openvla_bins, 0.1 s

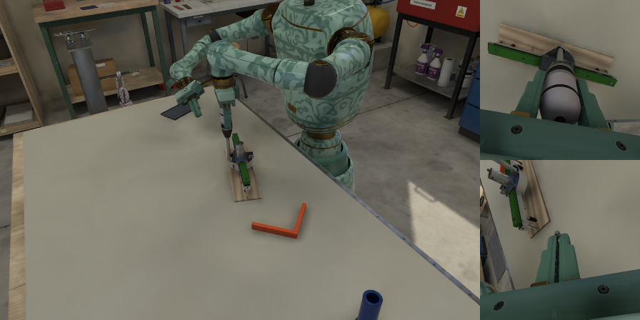R -165 -182 1457, 38 88 -30, -80 47 37, 2. L -43 -125 1172, 5 81 58, -20 -56 80, 36. Base. Camera 779, -5 -82 -57

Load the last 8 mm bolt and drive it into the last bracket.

131 131 119 112 110 134 0 128 128 128 128 128 128 2 128 128 128
